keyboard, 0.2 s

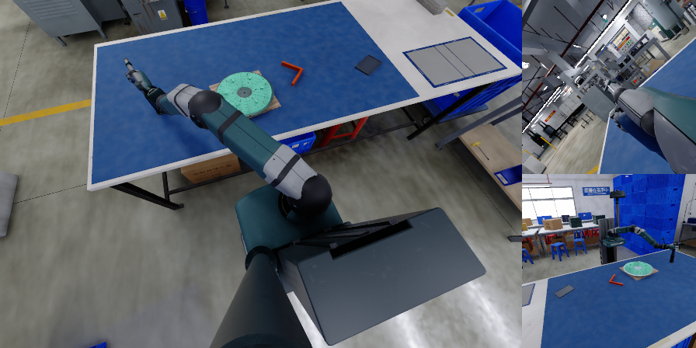R -581 535 631, -100 0 2, 2 0 100, 0, tips 64 96 80, 22 52 81, 5 52 82. Base. Camera 725, 0 93 36, 100 0 0

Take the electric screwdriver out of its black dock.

-
